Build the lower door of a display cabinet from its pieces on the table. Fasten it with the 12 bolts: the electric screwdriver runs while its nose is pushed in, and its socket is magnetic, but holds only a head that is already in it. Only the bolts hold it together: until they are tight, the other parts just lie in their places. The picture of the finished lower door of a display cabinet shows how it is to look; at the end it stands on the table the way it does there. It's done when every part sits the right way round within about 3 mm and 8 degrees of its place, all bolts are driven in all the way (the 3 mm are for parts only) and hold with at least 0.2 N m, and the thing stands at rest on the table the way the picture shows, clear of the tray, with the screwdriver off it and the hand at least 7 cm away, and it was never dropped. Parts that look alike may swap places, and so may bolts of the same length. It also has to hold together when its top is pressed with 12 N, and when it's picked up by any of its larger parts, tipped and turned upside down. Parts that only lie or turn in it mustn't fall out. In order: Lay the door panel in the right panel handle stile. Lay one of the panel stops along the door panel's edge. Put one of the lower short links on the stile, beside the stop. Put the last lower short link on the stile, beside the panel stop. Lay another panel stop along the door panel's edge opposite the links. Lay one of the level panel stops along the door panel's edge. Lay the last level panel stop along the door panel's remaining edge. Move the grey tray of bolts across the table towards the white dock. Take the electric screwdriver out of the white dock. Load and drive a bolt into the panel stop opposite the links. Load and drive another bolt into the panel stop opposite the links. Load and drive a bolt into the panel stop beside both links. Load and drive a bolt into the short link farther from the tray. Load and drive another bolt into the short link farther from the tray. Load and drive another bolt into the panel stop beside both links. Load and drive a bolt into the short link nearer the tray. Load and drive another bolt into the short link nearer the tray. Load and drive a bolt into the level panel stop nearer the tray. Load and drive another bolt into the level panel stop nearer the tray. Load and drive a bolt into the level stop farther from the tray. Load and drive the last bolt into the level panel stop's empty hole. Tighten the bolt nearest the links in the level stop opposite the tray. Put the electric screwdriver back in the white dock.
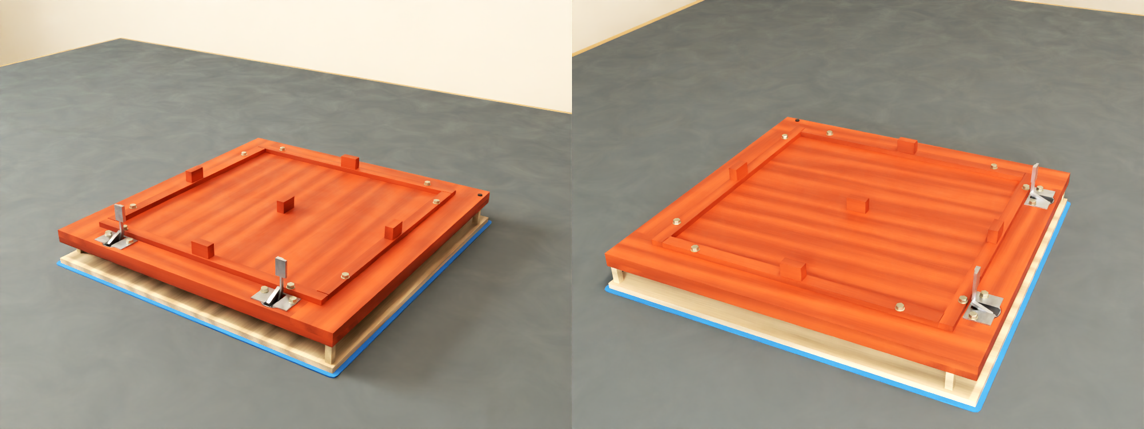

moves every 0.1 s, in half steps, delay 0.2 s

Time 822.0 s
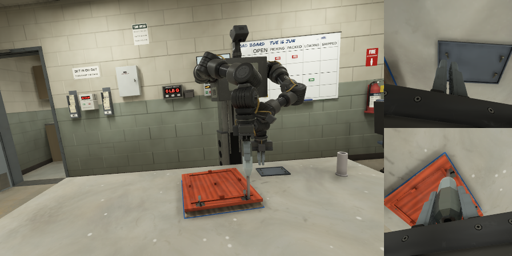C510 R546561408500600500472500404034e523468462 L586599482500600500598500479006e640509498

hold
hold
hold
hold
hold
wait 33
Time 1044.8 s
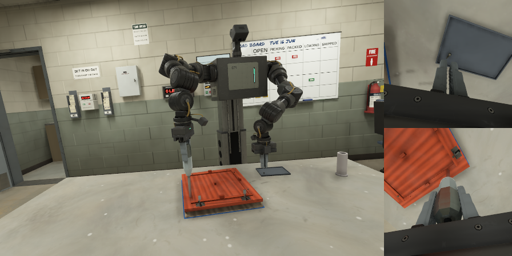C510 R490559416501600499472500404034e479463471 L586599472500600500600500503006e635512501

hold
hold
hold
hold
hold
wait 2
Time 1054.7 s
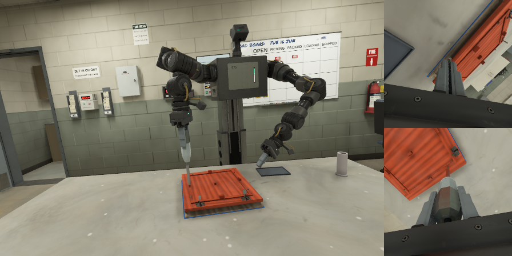C510 R490545416501600500472500404034e477455473 L574591461427564475446424465002e668507500

L489486490410548507500e503552530
L490486489408542506500
L490486489405536505500
L489486490404530503500e475550532
L489488490404526503500
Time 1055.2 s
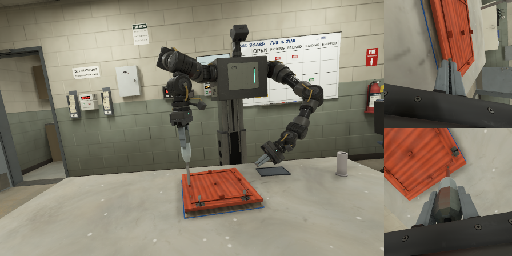C510 R490545416501600500472500404034e477455473 L571588458413540471451425545002e668516505

L492490493411520504500
L491490495424514503500
L492492497444508502500
L495494498463504502500
L499496498479502501500
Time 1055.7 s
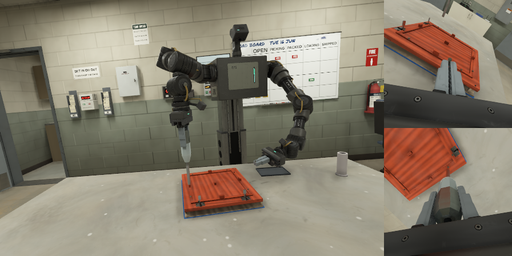C510 R490545416501600500472500404034e477455473 L568586455406513470468483593002e658528512

hold
hold
hold
hold
hold
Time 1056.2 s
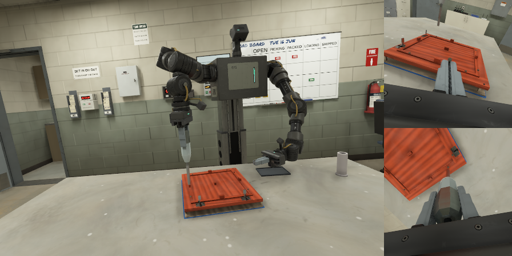C510 R490545416501600500472500404034e477455473 L568585455405507470470500595002e653532515

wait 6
R512496506
R524494513
R545490525
R565486535
R581484541e501486502
R588484547
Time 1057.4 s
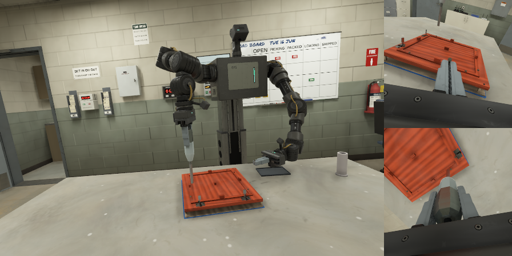C510 R495545418501600499472500404034e476454473 L568585455405507470470500595002e653532515

R590484546
R592484545
R590484546e529488486
R591484548e535478486
R594482548e546468485
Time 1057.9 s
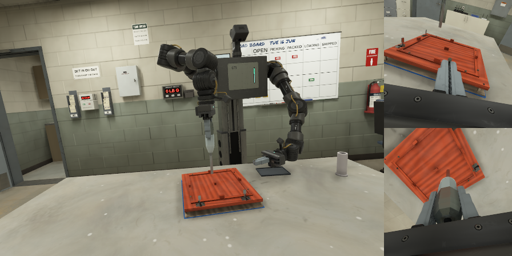C510 R517541429501600499472499404034e478452473 L568585455405507470470500595002e654532515

R593482547
R588480547
R588482547e552486484
R588484549
R589482548
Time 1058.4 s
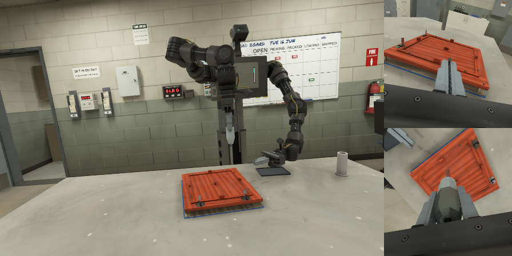C510 R543537442501600499472499404034e492446468 L568585455405507470470500595002e654532515

R588482545e570476489
R582484538e574466494
R563486530
R543490521
R521494512
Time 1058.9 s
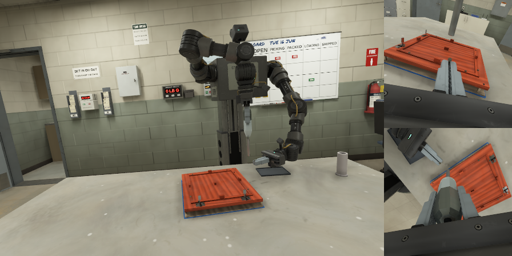C510 R563534452501600499472499404034e507442465 L568585455405507470470500595002e654532515

hold
hold
hold
hold
hold
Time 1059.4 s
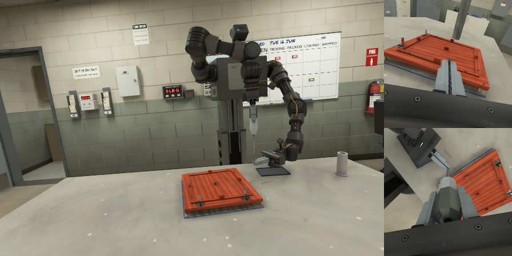C510 R569533455501600499472500404034e512441465 L568585455405507470470500595002e653532515

hold
hold
hold
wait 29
R500504500
R500514500
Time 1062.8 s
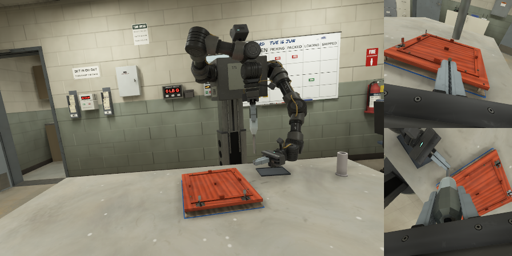C510 R569533455501600499472499404034e512441465 L568585455405507470470500595002e653532515

R501526502
R499532503
R498530501
R498522501e504510498
R500512500
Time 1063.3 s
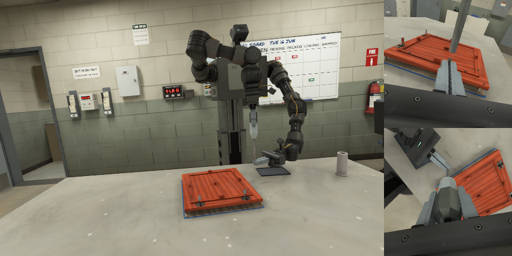C510 R568540455501600499473499404034e513446464 L568585455405507470470500595002e653532515

R501506502
R501506502
R499508503
R498510501
R498510501
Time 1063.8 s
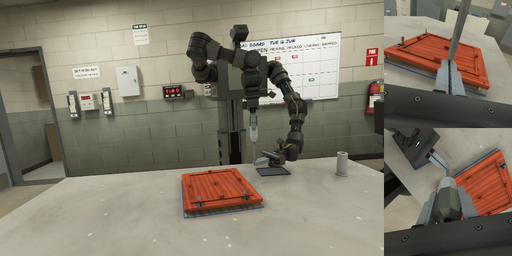C510 R568542455501600499472500404034e513447464 L568585455405508470470500595002e654532515

hold
hold
R501502502
R501498502
R499496503
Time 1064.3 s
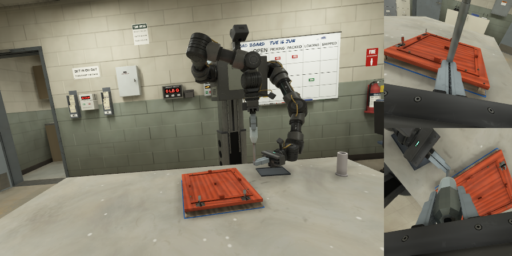C510 R568543455501600499472499404034e513447463 L568585455405508470470500595002e654532515

R498496501
R498496501
hold
R501498502
hold
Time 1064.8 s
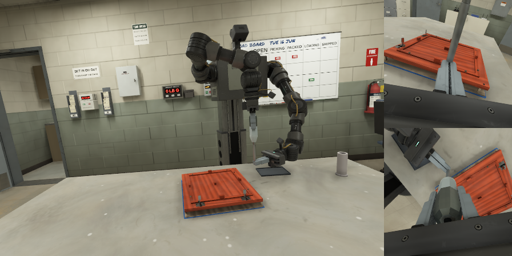C510 R568542455501600499472499404034e513447464 L568585455405507470470500595002e654532515

hold
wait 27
L500500500500500500514
L500500500500500500507
hold
L499500503500500500495
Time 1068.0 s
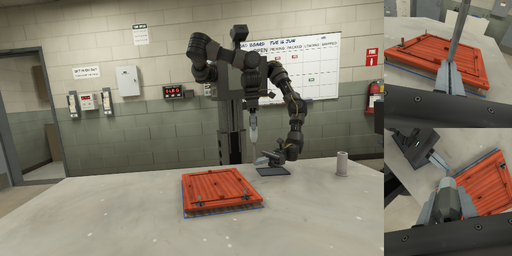C510 R568542455501600499472499404034e513447464 L568585455405507470470500595004e654532515

L499500503500500500496
hold
hold
L500498500
L502498499
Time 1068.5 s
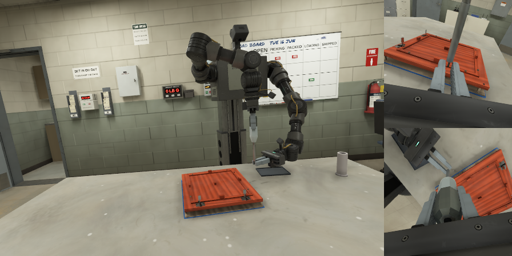C510 R568542456501600499472499404034e513447464 L568585455405507470470500595010e654532515

R500494500 L504498500
R498490501 L511498504
R489486501 L520494508
R477484502 L529492510
R453488503 L540484514
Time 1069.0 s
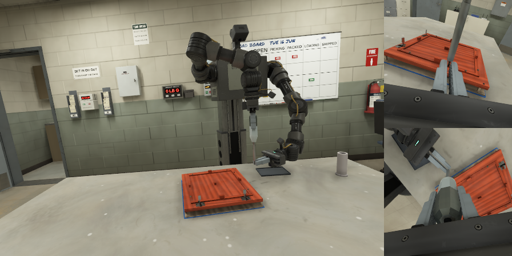C510 R568542455501600499473499404034e512446464 L569585455405507470470500595006e657531515

R427494506 L553476519e576474493
R408502506 L564466523
R397506507e406500525 L569460525e598462502
R391508508 L567458524
R391506508 L555458518
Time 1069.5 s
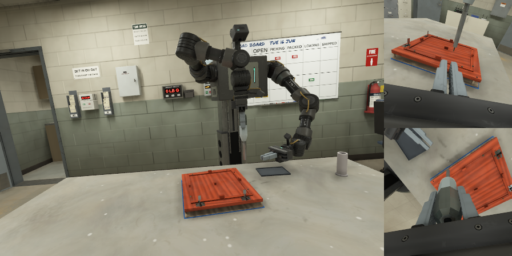C510 R551541456501600499473499404034e494446468 L582579460405507469469500595006e677523513

R391508508 L539470512e552476506
R388512507 L527480510
R390514506e412510553 L514490507
R392514505
R392510505
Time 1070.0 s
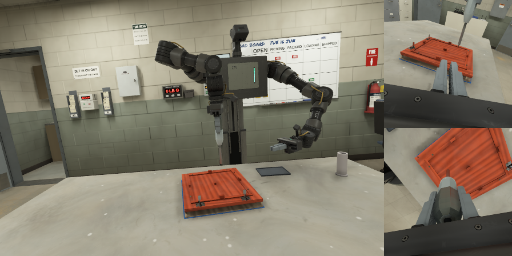C510 R522544458501600499473500404034e468449479 L594571464405507469469500595006e690517514

R390508506
R396506505e434512562
R405506505
R428504503
R455504504
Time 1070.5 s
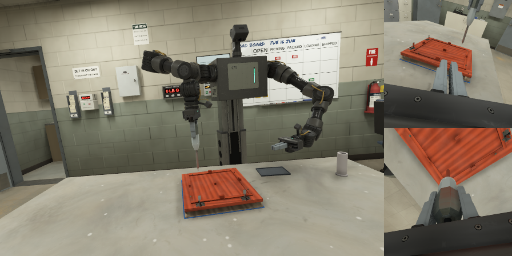C510 R497547459501600500473500404034e452452492 L594571464405507470470500595006e690517514

R479500501
hold
hold
hold
L500498500
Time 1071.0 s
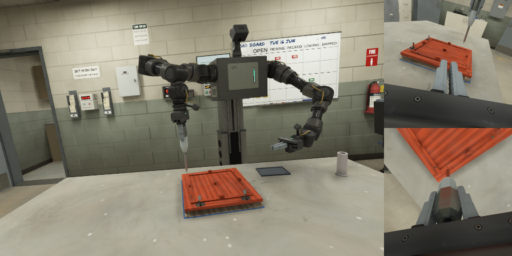C510 R486548459501600499473500404034e446454499 L594571464405507470470500595006e690517514

hold
hold
hold
hold
hold
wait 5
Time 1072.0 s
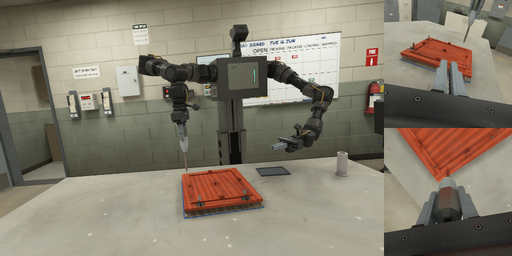C510 R486548459501600499473500404034e446454499 L594571464405507470470500595006e690517514

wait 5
R503502501
R503508501
R503518501
R504524503
R504522503e499520498
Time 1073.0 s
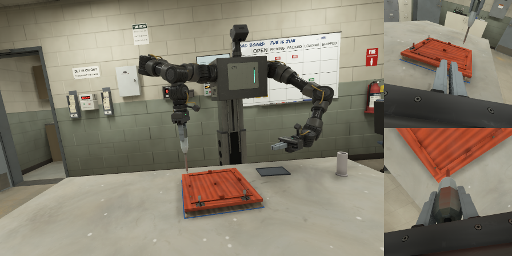C510 R486550459501600499473500404034e447455498 L594571464405507470470500595006e690517514

R501516502
R499508503
hold
R501498502
hold
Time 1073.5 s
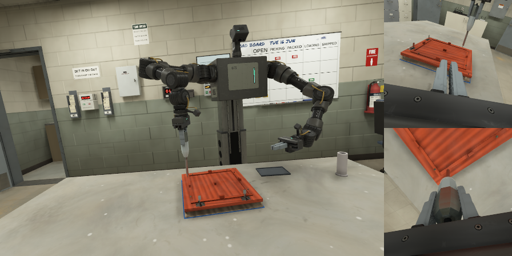C510 R486555459501600499472500404034e447458498 L594571464405507470470500595006e690517514

hold
hold
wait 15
R500500500
R502502499
R502502499
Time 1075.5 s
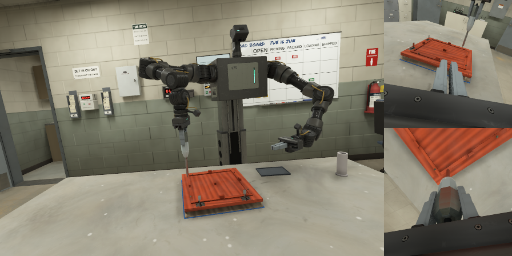C510 R487555459501600499473500404034e447458498 L594571464405507470470500595006e690517514

R500500500
R500500500
R501502502
R501502502
hold
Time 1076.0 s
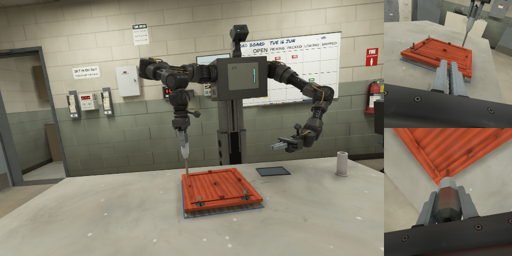C510 R487556459501600499473500404034e447459497 L594571464405507470470500595006e690517514

R498500501
R498502501
R500502500
R500502500
R500502500
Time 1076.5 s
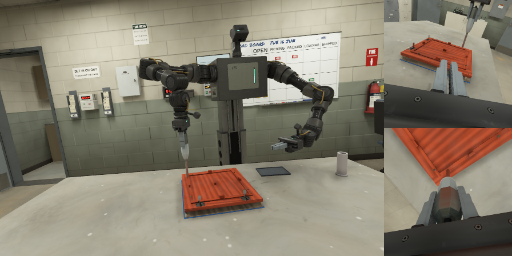C510 R486557459501600499473500404034e447459497 L594571464405507470470500595006e690517514

R501496502
hold
R500498500
hold
hold
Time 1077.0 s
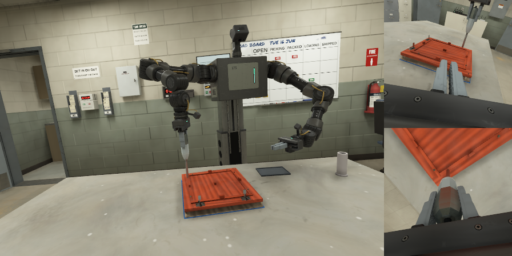C510 R486557459501600499473500404034e447460497 L594571464405507470470500595006e690517514

hold
hold
hold
hold
hold
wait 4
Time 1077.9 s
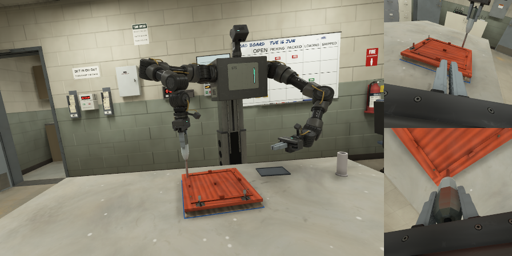C510 R486557459501600499473500404034e447460497 L594571464405507470470500595006e690517514

hold
hold
hold
hold
hold
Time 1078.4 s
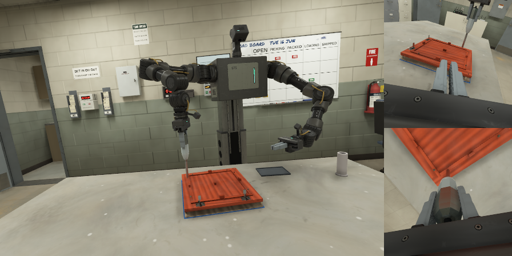C510 R486557459501600499473500404034e447460497 L594571464405507470470500595006e690517514

R500496500
R500494500
R500492500
hold
hold
